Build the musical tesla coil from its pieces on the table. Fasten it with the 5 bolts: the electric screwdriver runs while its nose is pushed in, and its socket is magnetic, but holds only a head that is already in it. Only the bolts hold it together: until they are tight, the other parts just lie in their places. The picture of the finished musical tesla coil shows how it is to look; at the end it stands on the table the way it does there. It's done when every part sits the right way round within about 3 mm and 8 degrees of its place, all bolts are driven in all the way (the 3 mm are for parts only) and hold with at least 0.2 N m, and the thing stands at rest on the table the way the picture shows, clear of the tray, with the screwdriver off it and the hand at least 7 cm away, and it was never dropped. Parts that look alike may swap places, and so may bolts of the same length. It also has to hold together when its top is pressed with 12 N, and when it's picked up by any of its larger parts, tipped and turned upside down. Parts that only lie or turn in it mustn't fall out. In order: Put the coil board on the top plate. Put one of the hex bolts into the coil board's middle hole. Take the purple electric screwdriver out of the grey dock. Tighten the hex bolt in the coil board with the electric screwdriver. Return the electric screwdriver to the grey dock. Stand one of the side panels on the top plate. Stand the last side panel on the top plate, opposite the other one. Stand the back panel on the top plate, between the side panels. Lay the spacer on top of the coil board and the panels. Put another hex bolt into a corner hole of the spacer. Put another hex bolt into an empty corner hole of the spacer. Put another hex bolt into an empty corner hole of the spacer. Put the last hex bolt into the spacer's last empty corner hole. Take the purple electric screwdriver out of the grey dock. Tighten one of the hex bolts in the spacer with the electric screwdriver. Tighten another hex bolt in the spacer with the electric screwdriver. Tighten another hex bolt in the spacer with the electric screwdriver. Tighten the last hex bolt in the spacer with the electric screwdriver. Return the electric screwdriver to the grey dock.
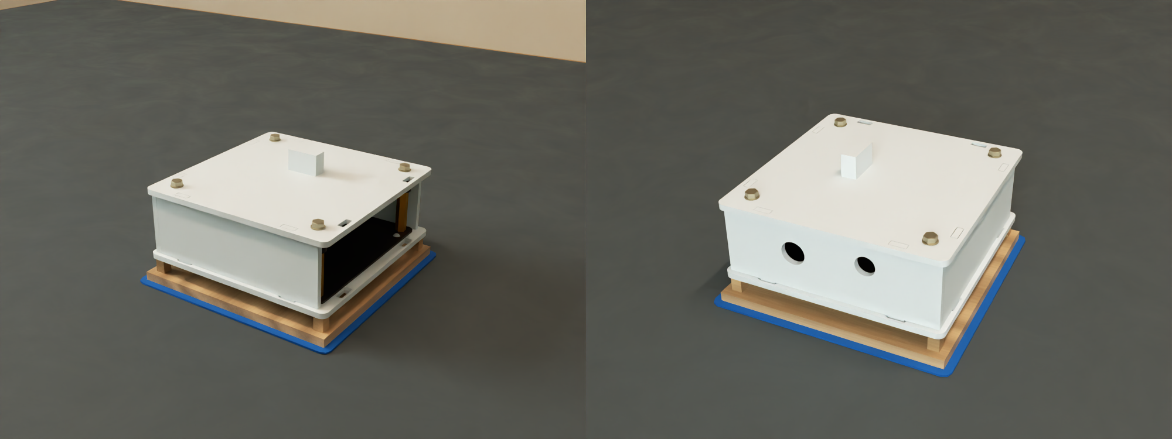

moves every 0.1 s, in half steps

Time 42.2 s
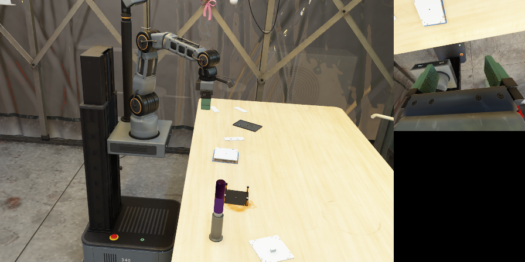C524 R519640624501600500494500400094e454585678

hold
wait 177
R507514507500496500500
R517534518500488500500
R526552526500480500500
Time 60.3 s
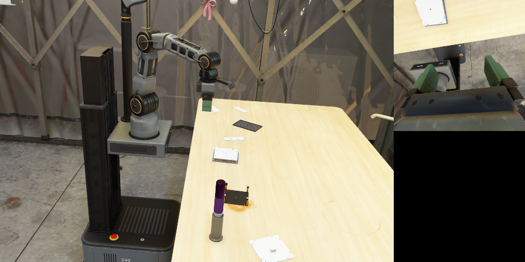C524 R521643626501600500498500400094e454585677

R534562533500476500500
R539568537500474500500
R541570537500472500500
R541572537500472500500
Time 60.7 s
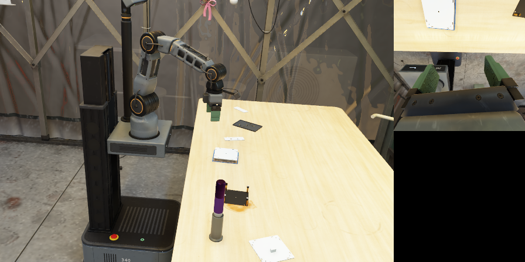C524 R529658634500600500517500402094e459586676

R544572538502472499500
R543574536502472499500
R542574535499472498500
R540574536499472498500
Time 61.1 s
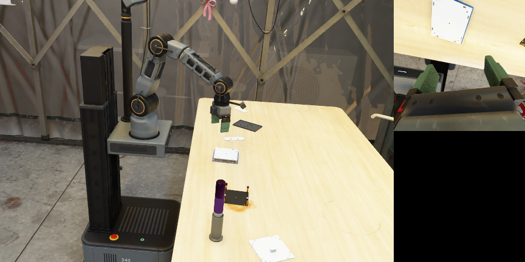C524 R539674642500600500538500407094e469589674

R541574537500472500500
R539568534502474499500
R534560530502476499500
R527548523500482500500
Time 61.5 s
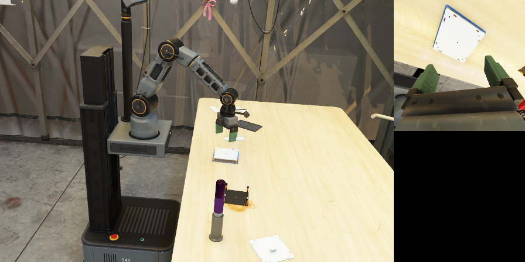C524 R547689649500600501556501417094e480593672

R521536517499486498500
R512520511
R503506505500498500500
hold
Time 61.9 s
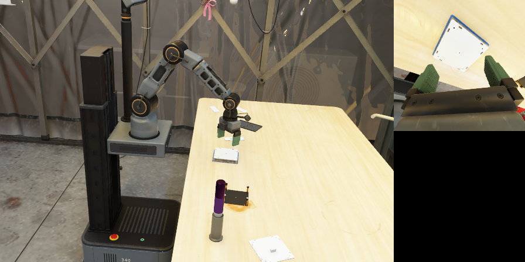C524 R550694652500600500561500421094e484596672

hold
hold
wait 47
R500502486500508500494
R499506458500524500500
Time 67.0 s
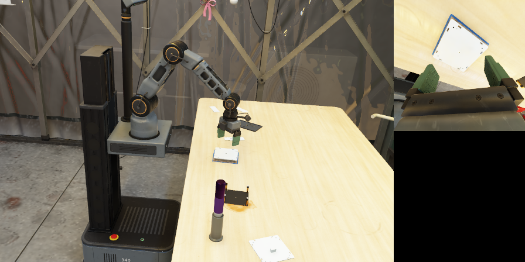C524 R550694651500600500559500419094e484596672

R497510433502540499485
R494514418500552500500
R492514407500558500484
R490514401500560500500
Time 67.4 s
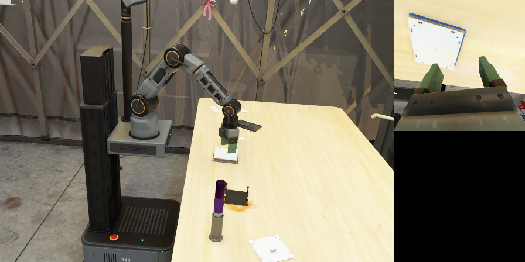C524 R549697633500600501526501403070e486599664

R490512397500562500490
R493512395498562501500
R493512395497562499489
R492510397497562499500
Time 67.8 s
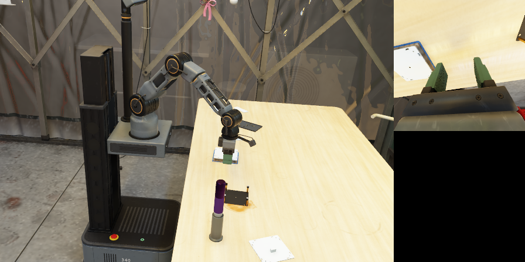C524 R547700610501600501479501402052e488605653

R492508400500564500489
R492510400500564500500
R492510405500558500492
R495510415497550499500
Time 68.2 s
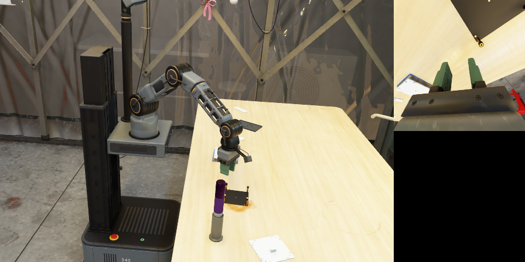C524 R545702589501600501437501422033e490615641

R496508428497542499497
R497506447500532500500
R497504466500520500500
hold
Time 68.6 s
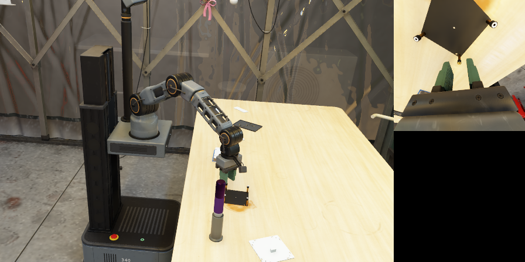C524 R544703577501600501420501441030e491622635

hold
hold
R500500500
hold
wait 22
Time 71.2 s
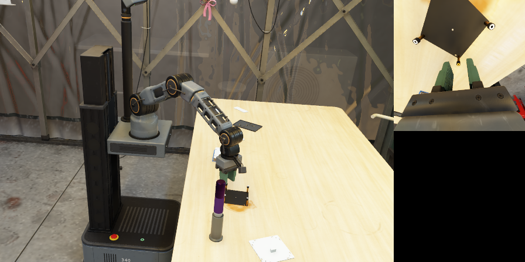C524 R544703576501600500419501441030e491622635

R501504502
R501512504
R501518504
R501522504498500501500
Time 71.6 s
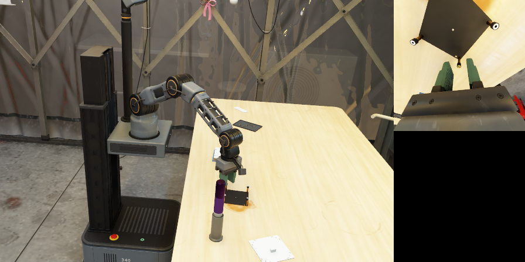C524 R544706577501600500419501441030e491623634

R501524504
R499520503
R498514501
R498510501
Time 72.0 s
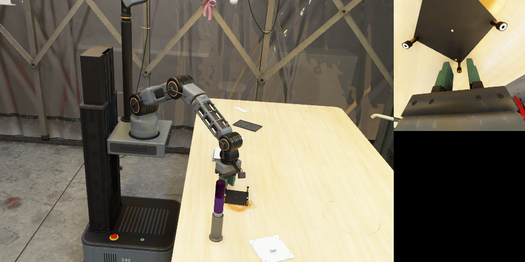C524 R544710577500600500419500441030e492624634

hold
hold
R500500500500500500470
hold
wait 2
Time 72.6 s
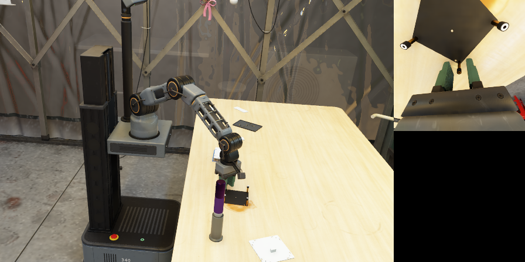C524 R544711578500600500419500441025e492624634

hold
hold
hold
hold
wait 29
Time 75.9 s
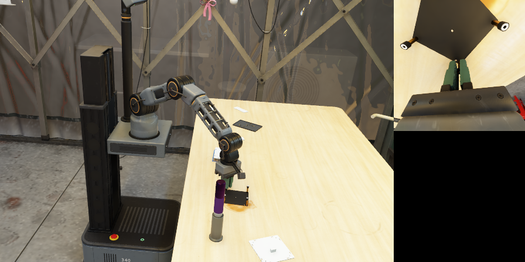C524 R544711578500600500419500441008e492624634

R499494503500498500500
R499482510500492500500
R498472523500484500500
R496468541500472500500
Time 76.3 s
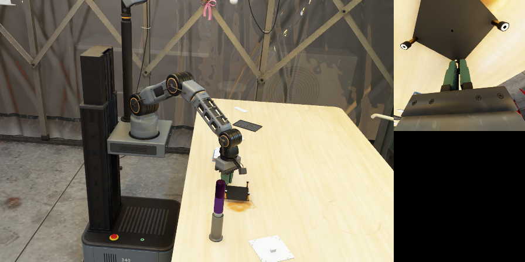C524 R543706581500600500425500434008e491621636

R495468558500460500500
R492472572500450500500
R489478581501442502500
R488484587501436502500
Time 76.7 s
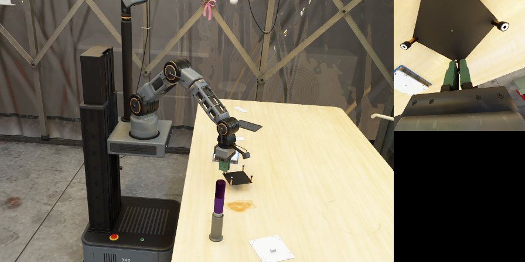C524 R542701597500600499457500410008e488609645

R488488591500434500500
R488490591500436500500
R487492590501436502500
R489496589501436502500
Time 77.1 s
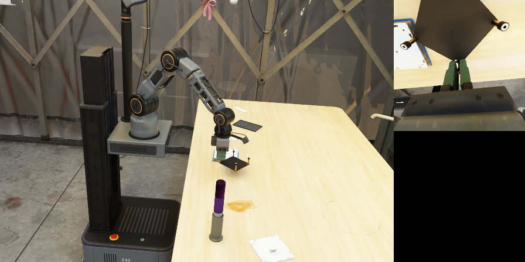C524 R539699617500600499505499400008e483600656

R488500587501436502500
R491500585503438501500
R493502576503444501500
R492508565500452500500
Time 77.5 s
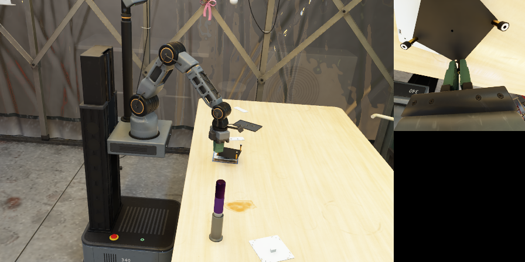C524 R537700635500600500548500412008e480595665

R493514548500464500500
R496516531500478500500
R499518517500488500500
R500516507
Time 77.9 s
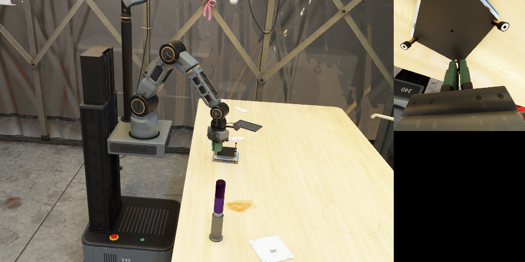C524 R536703641500600499561499421008e480595668

R501512502
R500506500502500499500
hold
hold
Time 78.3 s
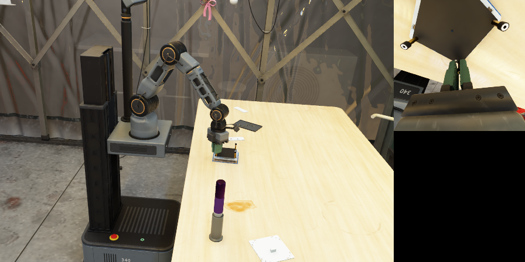C524 R536704641501600500561499421008e481595667

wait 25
R501502502
R501506502501500502500
R501508502
R500506500
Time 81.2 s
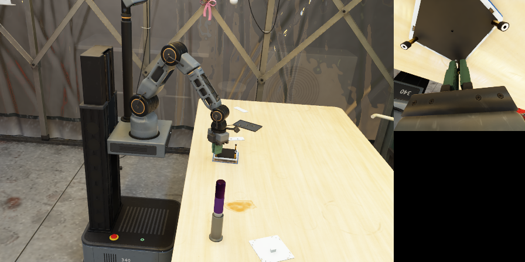C524 R536706641500600500561500421008e482596667

R500504500
R500504500
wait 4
R500502500500500500519
hold
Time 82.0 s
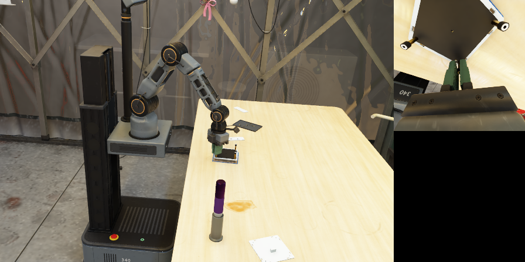C524 R536706642500600500561500421008e483596667

hold
hold
hold
hold
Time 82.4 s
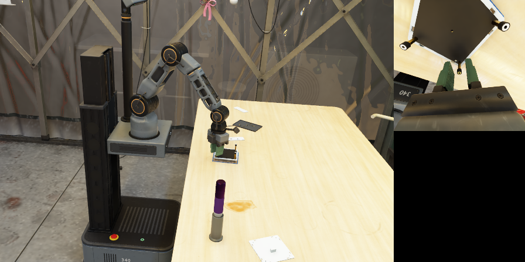C524 R536707641500600500561500421027e483596667

hold
R500492500
R500482500
R500478500
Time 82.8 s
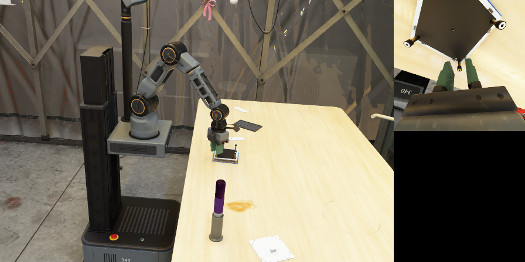C524 R536704642500600500561500421027e482595667

R502478499
R502482499
R500486500
R500492500
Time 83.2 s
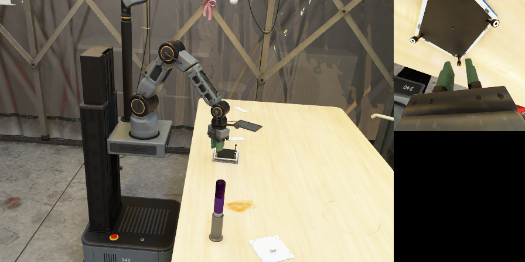C524 R537700641500600500561500421027e480594668

hold
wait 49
R500494500
R500480500
R500468500
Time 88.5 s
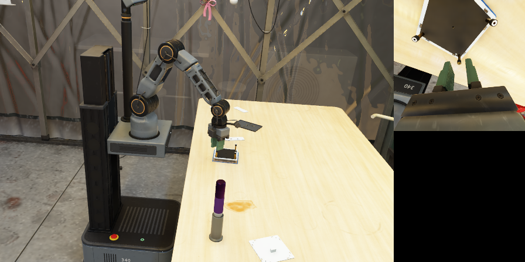C524 R537698641500600500561500421027e478593669

R500464500
R500468500
R500476500
R500484500
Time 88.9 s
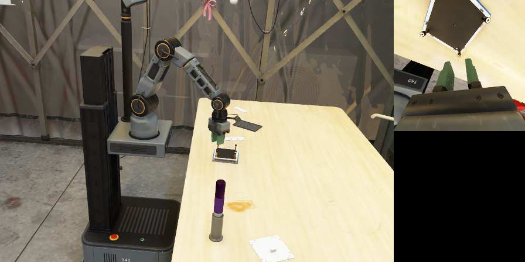C524 R536692642500600500561500421027e475592670

hold
R500498500
hold
hold
B500500501
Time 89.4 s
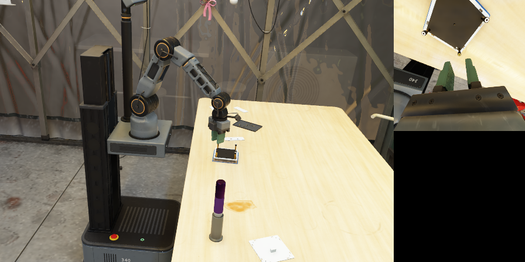C524 R537691641500600500561500421027e474591671

R502500506500498500500 B500500508
R505500516500496500500 B500500520
R511500528500492500500 B500500534
R512500537500490500500 B500500546
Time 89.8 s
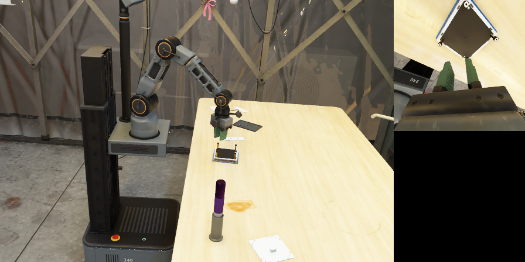C524 R541691654500600500570500429027e475591674

R512500540500490500500 B500500555
R508500538500490500500 B500500563
R505500533500492500500 B500500569
R503500527500494500500 B500500574
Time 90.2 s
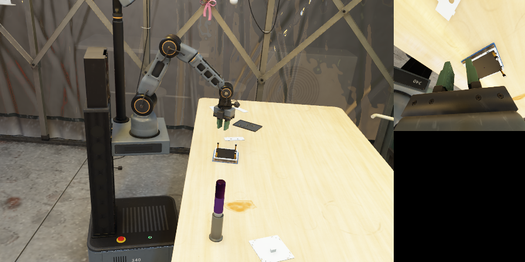C524 R545691684500600500586500449027e477591685

R500500519500494500500 B500500576
R499500513 B500500576
B500500575
B500500571
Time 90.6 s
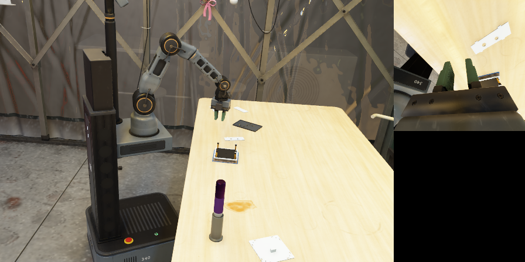C524 R542691712500600500596500472027e475591697

R503500493 B500500565
R505500485500504500500 B500500557
R506500477500506500500 B500500547
R509500470500508500500 B500500535
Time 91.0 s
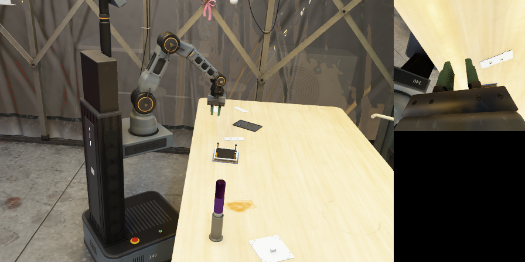C524 R537691726500600500599500485027e473591704

R513500465500510500500 B500500523
R515500461500510500500 B500500511
R514500462500510500500 B506500503
R511500466500508500500 B520500500
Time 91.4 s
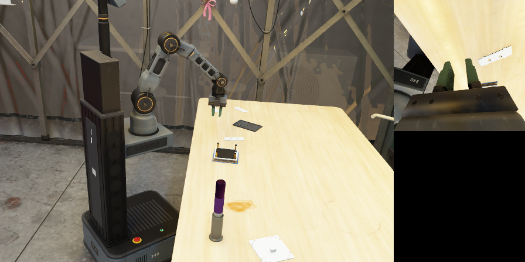C524 R540690723500600500598500481027e474591704

R510502479500506500500 B534500500
R507502493 B541500500
R502500496 B537500500
B525500500
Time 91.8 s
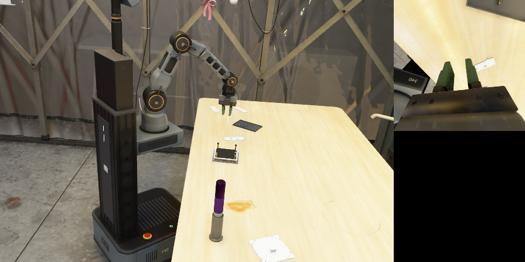C524 R555691730500600500598500479027e487591712

hold
hold
hold
hold
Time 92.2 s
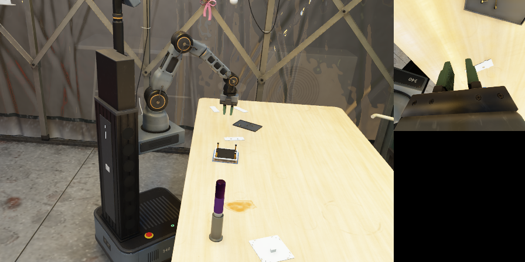C524 R555691731500600500598500479027e489591713

hold
hold
hold
hold
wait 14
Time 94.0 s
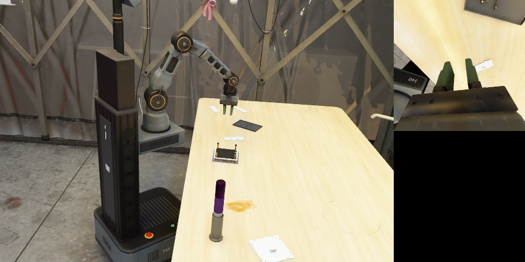C524 R555691730500600500598500479027e489591713

R509500503500504500508
R525500512500508500500
R538498518500514500519
R548496521500518500500
